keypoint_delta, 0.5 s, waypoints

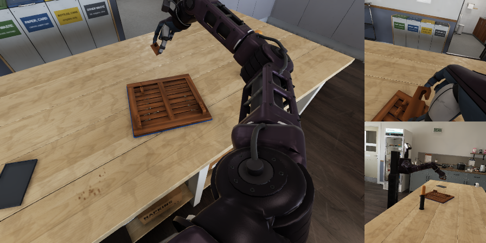R -87 304 602, -47 86 -21, -38 2 92, 38, tips 13 5 105, 13 74 106, 6 38 53, -8 36 47, -18 35 42. Base. Head -51 50. Camera 1299, 0 77 64, 100 0 0

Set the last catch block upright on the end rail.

R482530508572531546586531518t501515499i500485499m500500500r500500500l501500500 B500500500
